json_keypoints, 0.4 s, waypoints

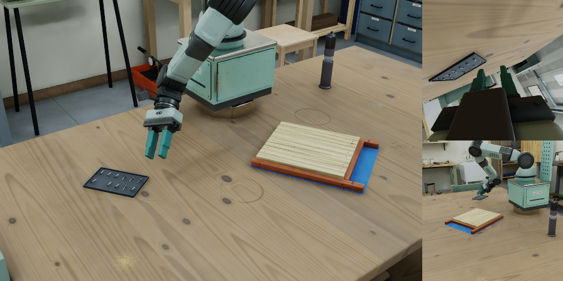R 238 -416 75, 53 -58 -62, 84 45 31, 32. Camera 1258 -960 778, -71 50 -50, 58 82 0
{"arm": {"points": [173.8, -346.9, 148.5, 216.1, -428.1, 66.6, 259.7, -404.8, 82.6]}}

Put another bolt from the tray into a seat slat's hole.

{"arm": {"points": [131.4, -403.6, 110.2, 177.5, -501.7, 52.5, 218.4, -469.6, 54.0]}}
